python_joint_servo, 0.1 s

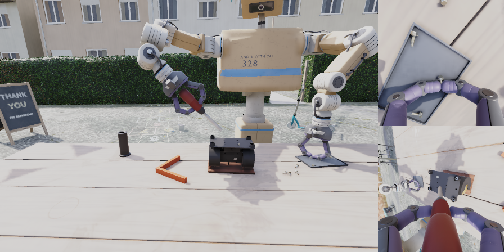R joints 106 43 -125 59 -53 63 -150, 473 -313 229, -3 69 -72, -1 -72 -69, 23, tips 0 -20 130, 0 19 130. L joints 90 6 -132 82 -45 7 -149, 382 144 -1, -5 -5 -100, -73 -68 6, 0, tips 0 8 127, 0 -7 127. Torso joints 510. Base. Camera 1154 -297 366, -96 -7 -28, -7 100 -2
right.servo_j([1.844, 0.753, -2.185, 1.033, -0.919, 1.101, -2.610])
right.gripper.move(0.023)
right.move_thumb(0.000, -0.020, 0.130)
right.move_index(0.000, 0.019, 0.130)
left.servo_j([1.563, 0.113, -2.312, 1.428, -0.791, 0.122, -2.604])
left.gripper.move(0.000)
left.move_thumb(0.000, 0.008, 0.127)
left.move_index(0.000, -0.007, 0.127)
torso.move(0.510)
base.move(0.000, 0.000, 0.000)

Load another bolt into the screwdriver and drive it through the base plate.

right.servo_j([1.849, 0.758, -2.184, 1.040, -0.922, 1.098, -2.611])
right.gripper.move(0.008)
right.move_thumb(0.000, -0.007, 0.122)
right.move_index(0.000, -0.003, 0.116)
left.servo_j([1.571, 0.118, -2.309, 1.443, -0.796, 0.124, -2.598])
left.move_thumb(0.000, -0.001, 0.122)
left.move_index(0.000, 0.009, 0.117)
